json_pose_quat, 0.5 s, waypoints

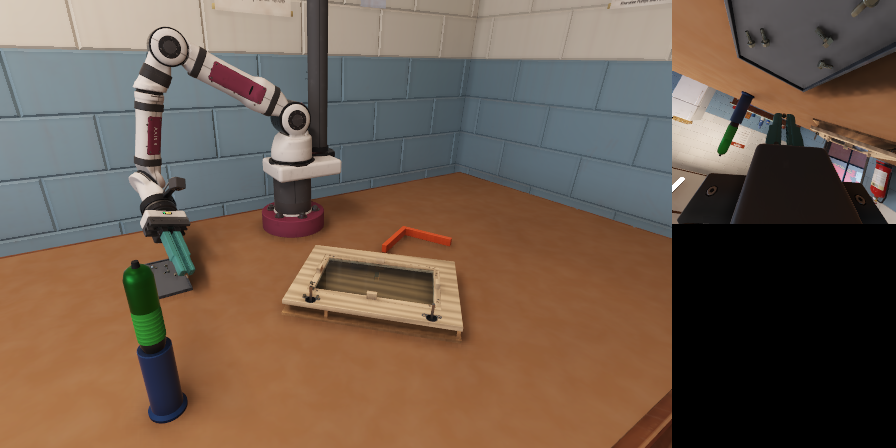R 201 -320 57, 87 9 -48, -26 92 -30, 6. Camera 873 -397 426, -78 48 -40, 52 86 2
{"arm": {"position": [0.201, -0.320, 0.057], "rotation": [0.507, -0.191, 0.838, -0.062], "gripper": 0.006}}

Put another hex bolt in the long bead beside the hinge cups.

{"arm": {"position": [0.259, -0.283, 0.068], "rotation": [0.457, -0.472, 0.751, -0.070], "gripper": 0.000}}
